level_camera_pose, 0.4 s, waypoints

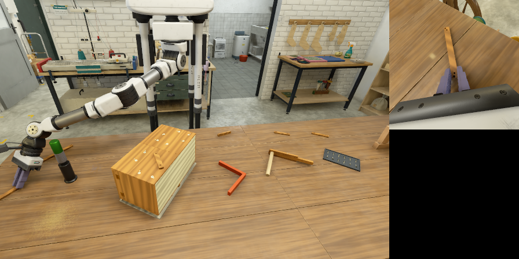R -681 603 531, -30 77 -57, -88 -1 47, 15. Base. Camera 1380, 1 54 84, 100 -2 0
R330651383470577443412499547015 B500500500

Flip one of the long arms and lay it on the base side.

R331636385479575437428531561012
